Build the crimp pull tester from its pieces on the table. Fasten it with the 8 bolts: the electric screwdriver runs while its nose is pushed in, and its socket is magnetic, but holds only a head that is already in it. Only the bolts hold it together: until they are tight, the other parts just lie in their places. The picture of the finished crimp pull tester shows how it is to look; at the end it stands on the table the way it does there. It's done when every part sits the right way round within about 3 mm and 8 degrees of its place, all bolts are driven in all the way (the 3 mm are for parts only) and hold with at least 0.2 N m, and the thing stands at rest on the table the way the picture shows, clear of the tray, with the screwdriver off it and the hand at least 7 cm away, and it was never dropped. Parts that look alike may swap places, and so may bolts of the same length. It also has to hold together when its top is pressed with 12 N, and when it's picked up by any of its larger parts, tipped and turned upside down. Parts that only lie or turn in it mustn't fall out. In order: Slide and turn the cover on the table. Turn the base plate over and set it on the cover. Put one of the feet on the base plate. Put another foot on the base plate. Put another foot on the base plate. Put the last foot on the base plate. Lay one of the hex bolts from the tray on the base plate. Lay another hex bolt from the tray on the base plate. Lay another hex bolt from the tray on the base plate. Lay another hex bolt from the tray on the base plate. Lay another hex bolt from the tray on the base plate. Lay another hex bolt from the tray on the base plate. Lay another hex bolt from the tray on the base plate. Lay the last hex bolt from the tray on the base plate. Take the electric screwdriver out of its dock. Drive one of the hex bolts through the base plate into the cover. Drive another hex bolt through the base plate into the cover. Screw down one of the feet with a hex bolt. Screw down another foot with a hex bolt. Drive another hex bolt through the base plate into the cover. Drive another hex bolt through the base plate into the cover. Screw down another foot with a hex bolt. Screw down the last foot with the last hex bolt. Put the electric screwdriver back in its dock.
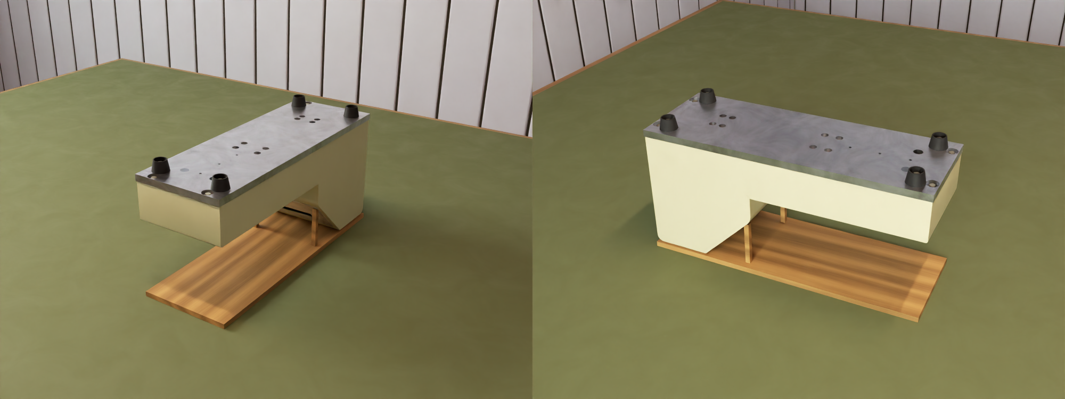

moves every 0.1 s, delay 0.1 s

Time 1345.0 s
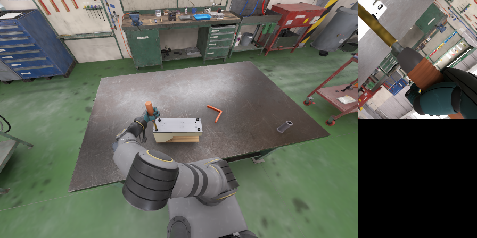C554 R476622346591506542458504590000t530555586i516530559m505529558e485567257

Rm500510488
hold
hold
hold
hold
hold
Rt499504497
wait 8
Rt498503498
hold
hold
hold
R501500501i502508487m500510489
R501501502
R501502502
R501503502t499504498
hold
R501502500
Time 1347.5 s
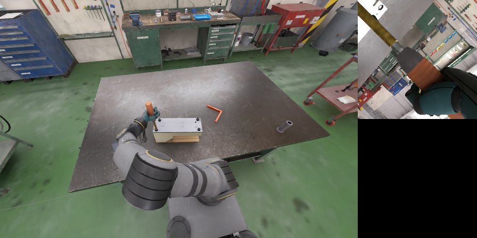C554 R476622347591506542458504591000t530555585i517530559m504529559e485568258

R501502500
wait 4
R501502501
hold
R501501501
hold
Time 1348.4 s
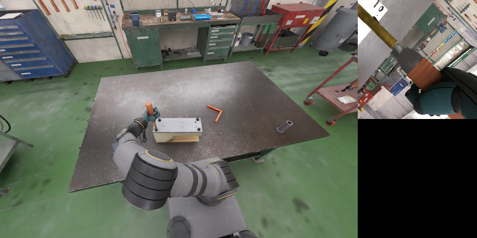C554 R476623347590507542458504590000t530555585i517530559m504529559e485568258

R501501502
hold
R500502501m501510489
hold
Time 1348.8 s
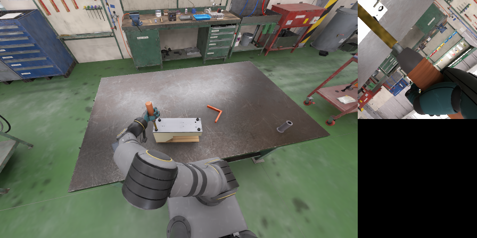C554 R476623347590507542458504590000t530555585i517530559m504529559e485568258

R500501500
R501501500
hold
R502501500
